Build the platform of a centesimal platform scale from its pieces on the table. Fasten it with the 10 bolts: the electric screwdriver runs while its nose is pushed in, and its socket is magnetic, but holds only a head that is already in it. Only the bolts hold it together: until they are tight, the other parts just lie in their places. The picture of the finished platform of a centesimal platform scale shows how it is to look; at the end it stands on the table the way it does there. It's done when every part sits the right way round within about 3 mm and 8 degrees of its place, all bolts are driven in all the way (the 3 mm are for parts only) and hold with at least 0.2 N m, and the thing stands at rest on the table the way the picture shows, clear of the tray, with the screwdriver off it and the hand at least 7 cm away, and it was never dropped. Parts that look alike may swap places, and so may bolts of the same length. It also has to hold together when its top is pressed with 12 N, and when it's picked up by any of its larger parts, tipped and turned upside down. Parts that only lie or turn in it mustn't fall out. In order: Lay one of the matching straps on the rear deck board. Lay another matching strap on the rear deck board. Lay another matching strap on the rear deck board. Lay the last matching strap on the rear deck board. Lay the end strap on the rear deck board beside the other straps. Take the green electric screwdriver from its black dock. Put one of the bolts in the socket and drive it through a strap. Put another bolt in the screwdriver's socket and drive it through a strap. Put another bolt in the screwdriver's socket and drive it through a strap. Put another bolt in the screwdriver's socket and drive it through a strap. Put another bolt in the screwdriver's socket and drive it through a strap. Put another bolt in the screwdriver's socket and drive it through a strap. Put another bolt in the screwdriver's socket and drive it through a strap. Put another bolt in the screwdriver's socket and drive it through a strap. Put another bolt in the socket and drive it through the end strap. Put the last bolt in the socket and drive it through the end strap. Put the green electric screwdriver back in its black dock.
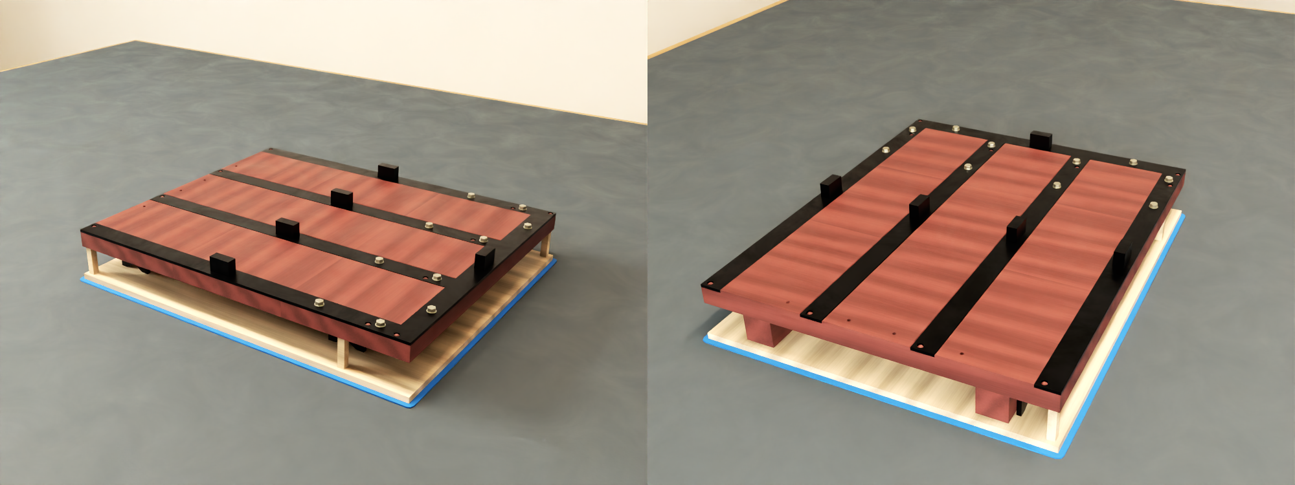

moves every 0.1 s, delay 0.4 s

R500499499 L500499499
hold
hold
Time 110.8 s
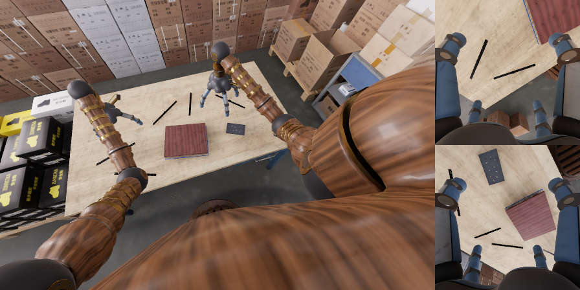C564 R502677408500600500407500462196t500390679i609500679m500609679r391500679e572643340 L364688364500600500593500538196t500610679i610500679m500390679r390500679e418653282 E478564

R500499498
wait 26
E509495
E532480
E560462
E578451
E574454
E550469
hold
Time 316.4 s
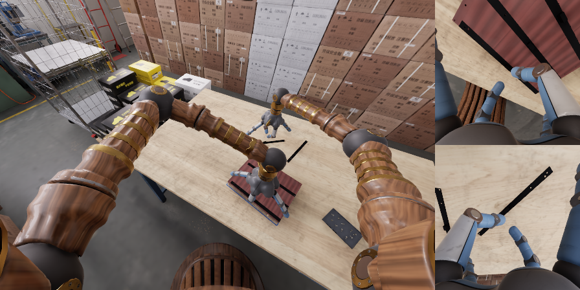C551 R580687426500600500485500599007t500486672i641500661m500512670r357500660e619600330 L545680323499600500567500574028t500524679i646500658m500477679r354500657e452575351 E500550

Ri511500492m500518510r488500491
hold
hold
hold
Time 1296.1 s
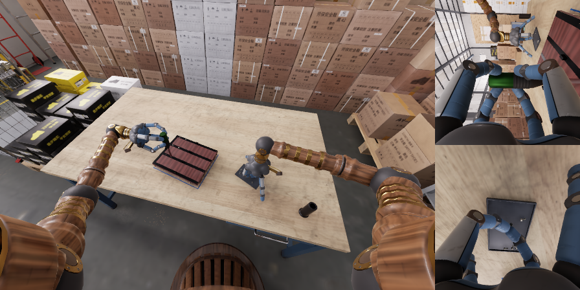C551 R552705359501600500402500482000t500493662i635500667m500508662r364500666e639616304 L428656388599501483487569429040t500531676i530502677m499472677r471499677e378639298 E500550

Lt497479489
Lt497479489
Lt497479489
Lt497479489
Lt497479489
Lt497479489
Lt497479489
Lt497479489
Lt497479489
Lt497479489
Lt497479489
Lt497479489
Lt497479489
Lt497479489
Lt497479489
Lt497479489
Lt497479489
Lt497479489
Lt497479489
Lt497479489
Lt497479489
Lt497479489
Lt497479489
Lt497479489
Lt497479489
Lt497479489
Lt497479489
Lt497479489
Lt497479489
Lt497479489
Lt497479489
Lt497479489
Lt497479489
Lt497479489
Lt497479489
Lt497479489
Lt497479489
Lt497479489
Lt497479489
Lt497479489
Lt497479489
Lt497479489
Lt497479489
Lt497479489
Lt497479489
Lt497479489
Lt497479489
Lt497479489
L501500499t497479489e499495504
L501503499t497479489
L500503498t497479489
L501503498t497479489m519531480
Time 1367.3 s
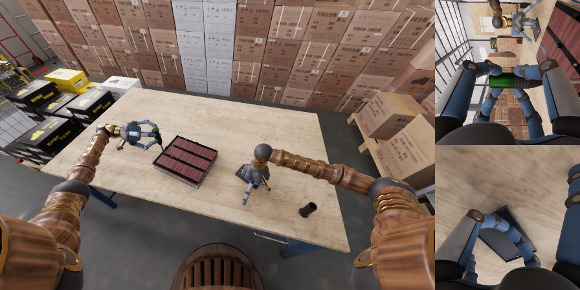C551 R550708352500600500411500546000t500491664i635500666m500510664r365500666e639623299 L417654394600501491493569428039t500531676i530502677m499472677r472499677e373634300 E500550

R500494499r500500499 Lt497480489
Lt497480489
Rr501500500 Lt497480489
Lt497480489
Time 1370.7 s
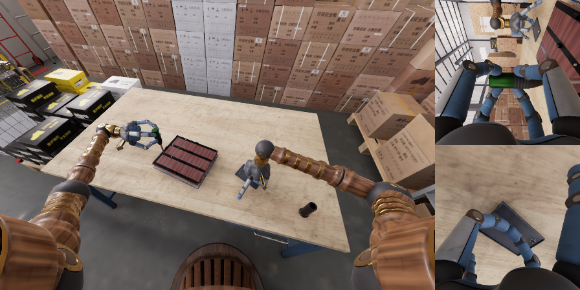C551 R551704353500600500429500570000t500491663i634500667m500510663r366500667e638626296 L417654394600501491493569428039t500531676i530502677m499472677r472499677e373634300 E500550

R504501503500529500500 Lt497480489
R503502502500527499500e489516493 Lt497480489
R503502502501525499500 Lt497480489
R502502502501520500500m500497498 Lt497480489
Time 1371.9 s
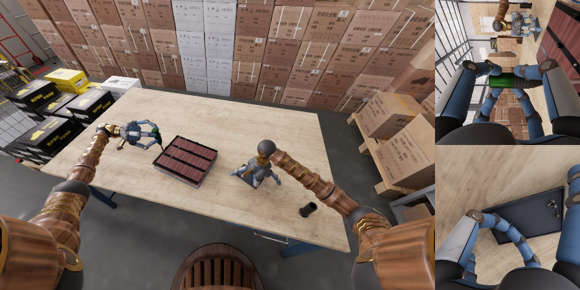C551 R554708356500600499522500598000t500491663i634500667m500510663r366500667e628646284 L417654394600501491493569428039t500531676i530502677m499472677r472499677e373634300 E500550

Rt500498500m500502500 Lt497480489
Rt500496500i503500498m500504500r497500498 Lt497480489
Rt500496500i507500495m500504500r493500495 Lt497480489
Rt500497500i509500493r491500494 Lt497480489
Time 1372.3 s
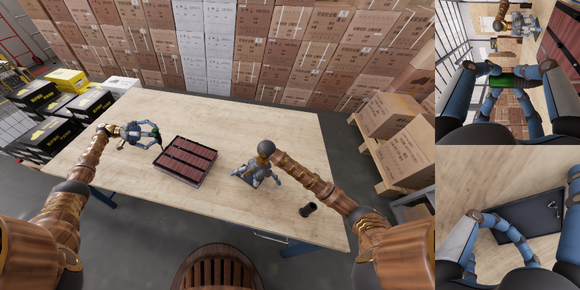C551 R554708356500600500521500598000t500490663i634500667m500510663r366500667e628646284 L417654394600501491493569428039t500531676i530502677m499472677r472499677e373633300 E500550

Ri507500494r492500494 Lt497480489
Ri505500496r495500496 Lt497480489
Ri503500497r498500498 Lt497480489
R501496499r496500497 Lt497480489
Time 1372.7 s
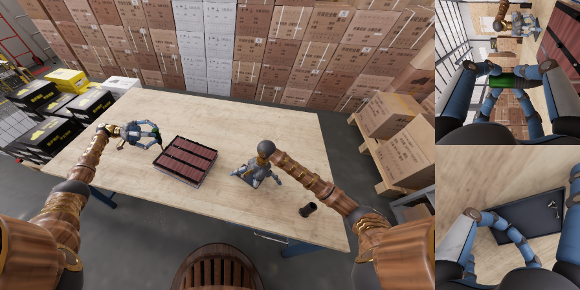C551 R554708356500600500521500598009t500486663i639500664m500514663r362500664e628646284 L417654394600501491493569428039t500531676i530502677m499472677r472499677e373633300 E500550

R501491499501498500500 Lt497480489
R500490499501492500500r498500498e506490509 Lt497480489
R500493500500484500500i503500497 Lt497480489
R499495500499476500500i503500497 Lt497480489
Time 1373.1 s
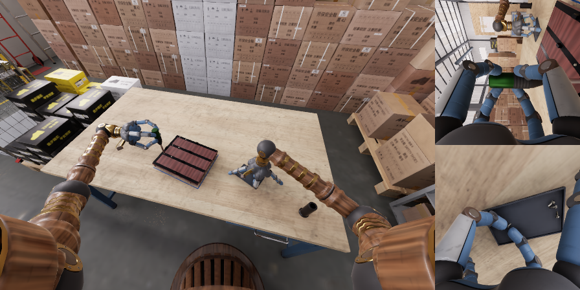C551 R554708356500600500521500598010t500485663i645500659m500515663r357500660e628646284 L417654394600501491493569428039t500531676i530502677m499472677r472499677e373633300 E500550

R500495499500471500500i506500495 Lt497480489
R500496499500469501500 Lt497480489
R499496500500469501500i507500493 Lt497480489
R499497499500469500500i503500497e508477517 Lt497480489
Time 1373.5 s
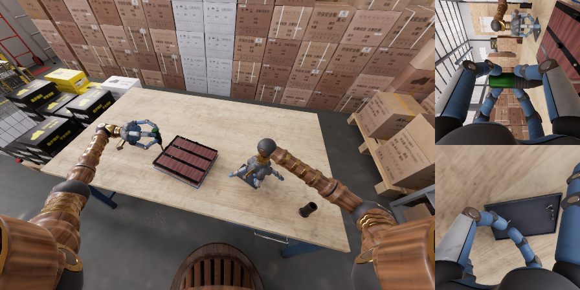C551 R553704357501600500498500600010t500485663i640500663m500515663r354500658e631640288 L417654394600501491493569428039t500531676i530502677m499472677r472499677e373633300 E500550

R499497499500468500500i502500498 Lt497480489
R499497500500468500500i503500498 Lt497480489
R499497499500469501500i504500496 Lt497480489
R499497499500469501500i502500498 Lt497480489
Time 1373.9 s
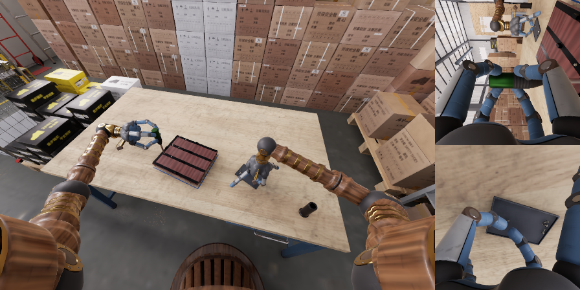C551 R553703357500600500457500590010t500485663i644500659m500515663r354500658e635634292 L417654394600501491493569428039t500531676i530502677m499472677r472499677e373634300 E500550

R499497499499469500500 Lt497480489
R499497500500469500500e502478516 Lt497480489
R500497500500469500500 Lt497480489
R500497500500468500500 Lt497480489
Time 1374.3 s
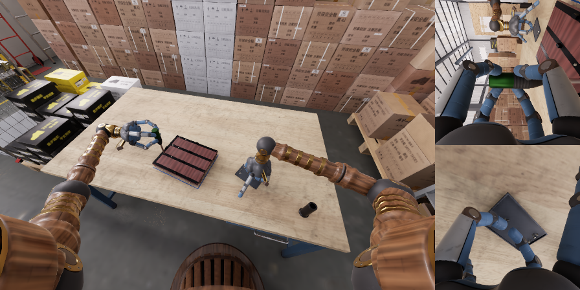C551 R552702357500600500419500558010t500485663i646500658m500515663r354500658e638624298 L417654394600501491493569428039t500531676i530502677m499472677r472499677e373634300 E500550

R499497500500469501500 Lt497480489
R500498499500469501500 Lt497480489
R500498499500469500500 Lt497480489
R499497500500469500500 Lt497480489
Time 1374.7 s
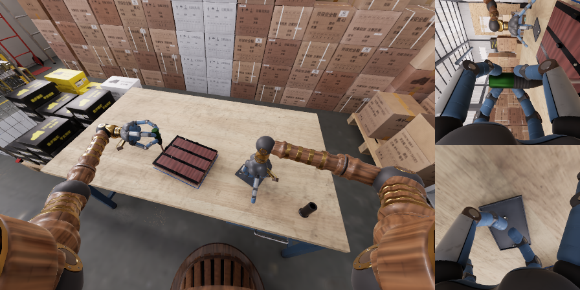C551 R552701357501600500401501513010t500485663i646500657m500515663r354500658e640615304 L417654394600501491493569428039t500531676i530502677m499472677r472499677e373634300 E500550

R499498500500468500500e498480514 Lt497480489
R499498500500468500500 Lt497480489
R499497499500469500500 Lt497480489
R499497499500470500500 Lt497480489
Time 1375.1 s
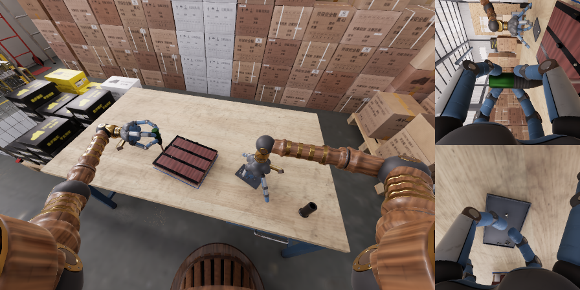C551 R551701357500600500406500465010t500485663i646500657m500515663r354500658e641607309 L417654394600501491493569428039t500531676i530502677m499472677r472499677e373634300 E500550

R499497499500470501500 Lt497480489
R499497499500472501500 Lt497480489
R500498499500477500500 Lt497480489
R500498500500482500500 Lt497480489
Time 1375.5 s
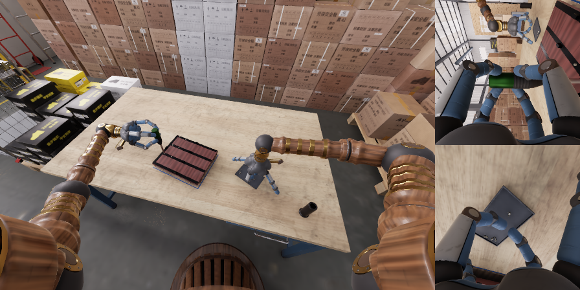C551 R551699357501600500434501424010t500485663i646500657m500515663r354500658e640598314 L417654394600501491493569428039t500531676i530502677m499472677r472499677e373634300 E500550

R500499500500487500500 Lt497480489
R500499499500493500500e497494505 Lt497480489
Lt497480489
Lt497480489
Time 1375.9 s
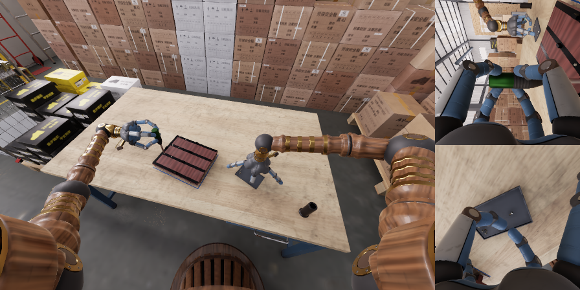C551 R550699358500600500469500405010t500485663i646500657m500515663r354500658e639592317 L417654394600501491493569428039t500531676i530502677m499472677r472499677e373634300 E500550

R501500499500500500500 Lt497480489
Lt497480489
Lt497480489
Lt497480489
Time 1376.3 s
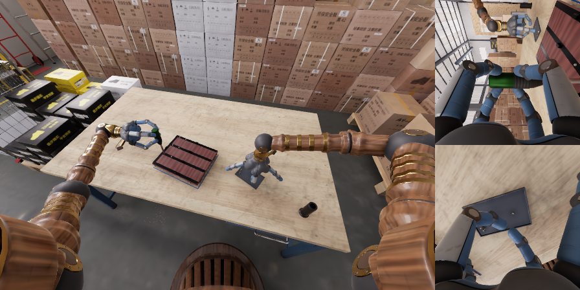C551 R550699358500600500478500402010t500485663i646500657m500515663r354500658e638589319 L417654393600501491493569428039t500531676i530502677m499472677r472499677e373634300 E500550

Lt497480489
Lt497480489
Lt497480489
Lt497480489
Lt497480489
Lt497480489
Lt497480489
Lt497480489
Lt497480489
Lt497480489
Lt497480489
Lt497480489
Lt497480489
Lt497480489
Lt497480489
Lt497480489
Lt497480489
Lt497480489
Lt497480489
Lt497480489
Lt497480489
Lt497480489
Lt497480489
Lt497480489
Lt497480489
Lt497480489
Lt497480489
Lt497480489
Lt497480489
Lt497480489
Lt497480489
Lt497480489
Lt497480489
Lt497480489
Lt497480489
Lt497480489
Lt497480489
Lt497480489
Lt497480489
Lt497480489
R501500499 Lt497480489
R503507498 Lt497480489
R506514497500501500500 Lt497480489
R507517497 Lt497480489
R506517498500501500500 Lt497480489
R503513498 Lt497480489
R501508499 Lt497480489
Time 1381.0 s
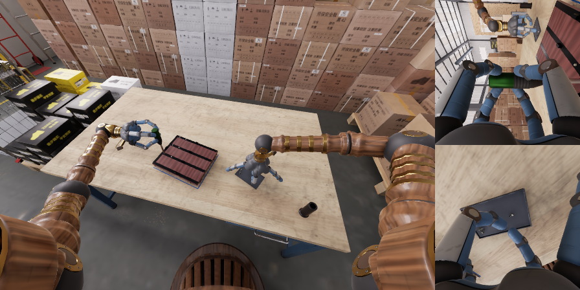C551 R551702357501600500478500402010t500485663i646500657m500515663r354500658e639591318 L417654394600501491493569428039t500531676i530502677m499472677r472499677e373634300 E500550

R500506499 Lt497480489
R500506499 Lt497480489
Lt497480489
Lt497480489
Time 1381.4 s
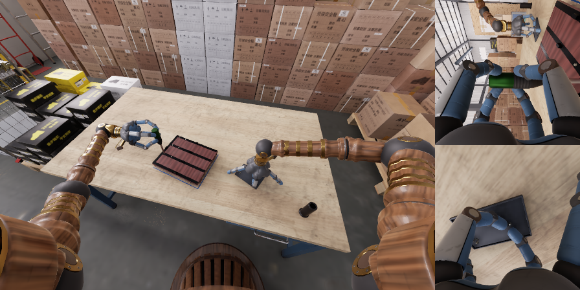C551 R552708357501600499477500403010t500485663i646500657m500515663r354500658e638595317 L417654393600501491493569428039t500531676i530502677m499472677r472499677e373634300 E500550

Rt500499501 Lt497480489
Rt500502501m500498501 Lt497480489
Rt500504501m500496501 Lt497480489
Lt497480489
Rt500504501m500496501 Lt497480489
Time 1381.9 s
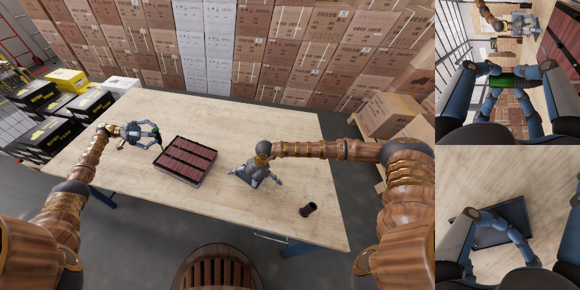C551 R552709357501600500477500403009t500486662i646500657m500514662r354500658e638595317 L417654394600501491493569428039t500531676i530502677m499472677r472499677e373634300 E500550

Rt500503501m500497501 Lt497480489
Rt500501501m500499501 Lt497480489
Rt500499500i497500503m500499499r503500502 Lt497480489
Ri494500505r506500505 Lt497480489
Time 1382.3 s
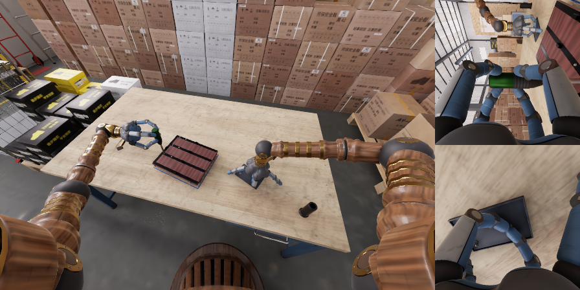C551 R552709357501600500477500403000t500491662i646500657m500510662r354500658e638595317 L417654394600501491493569428039t500531676i530502677m499472677r472499677e373634300 E500550

Rr508500506 Lt497480489
Ri496500503 Lt497480489
Ri495500504r505500504 Lt497480489
Ri495500504r504500503 Lt497480489
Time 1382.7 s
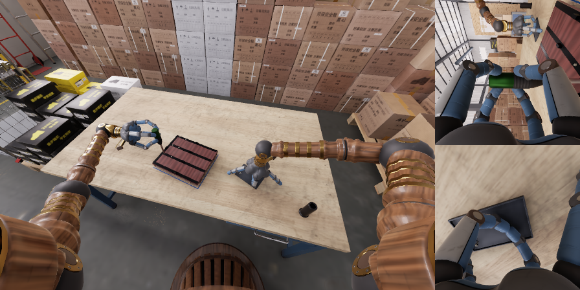C551 R552709357501600500477500403000t500492661i645500658m500508661r356500659e638595317 L417654394600501491493569428039t500531676i530502677m499472677r472499677e373634300 E500550

Lt497480489
Ri497500502 Lt497480489
Lt497480489
R501501499 Lt497480489
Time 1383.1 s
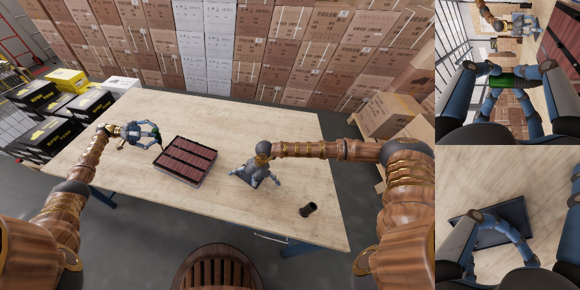C551 R552709357501600500477500403000t500492661i638500664m500508661r362500664e638595317 L417654394600501491493569428039t500531676i530502677m499472677r472499677e373634300 E500550

R501499499 Lt497480489
R501498498 Lt497480489
R501497498r503500502 Lt497480489
R500495499 Lt497480489
R500493500 Lt497480489
R500492500 Lt497480489
